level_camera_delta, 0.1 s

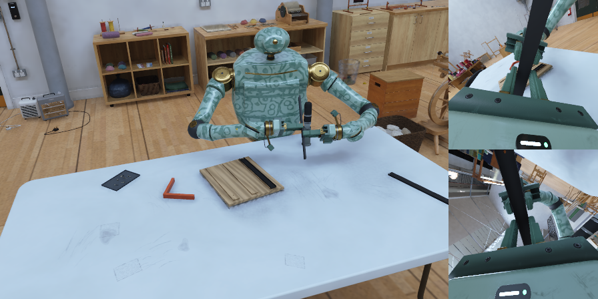R 294 696 1538, 100 0 0, 0 64 77, 24. L 313 722 1516, -100 1 0, 1 64 77, 27. Base. Camera 893, -2 46 89, 100 5 0

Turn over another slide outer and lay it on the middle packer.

R499500500500500500477 L500500500500500500516 B500500500
